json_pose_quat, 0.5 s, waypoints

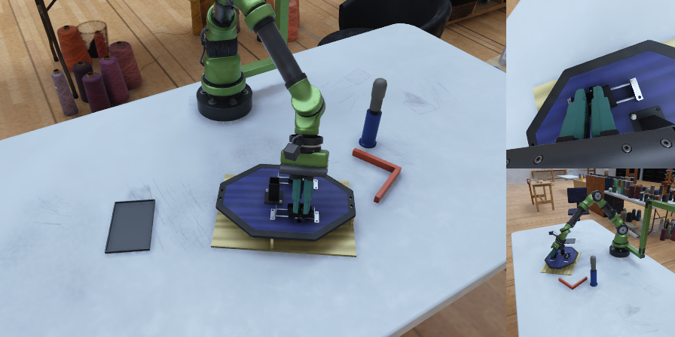R 526 -79 82, 42 -29 -86, -67 -73 -8, 10. Camera 1015 -469 768, -64 36 -68, 49 87 -1
{"arm": {"position": [0.526, -0.079, 0.082], "rotation": [0.059, 0.895, -0.359, 0.259], "gripper": 0.010}}

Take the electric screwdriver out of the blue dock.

{"arm": {"position": [0.526, -0.080, 0.115], "gripper": 0.050}}
